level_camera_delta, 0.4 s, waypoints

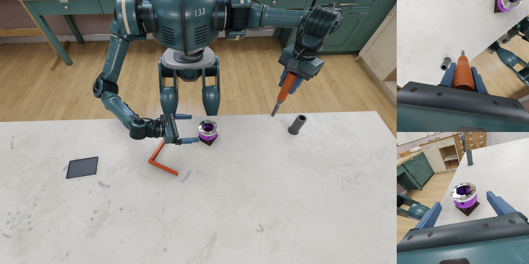R -31 627 442, 91 33 25, 27 0 -96, 106. L 295 451 487, -1 100 1, -59 -1 81, 34. Base. Camera 724, -1 83 56, 100 1 0

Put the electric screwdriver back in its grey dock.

R470452491496500514498 L591501503500500500467
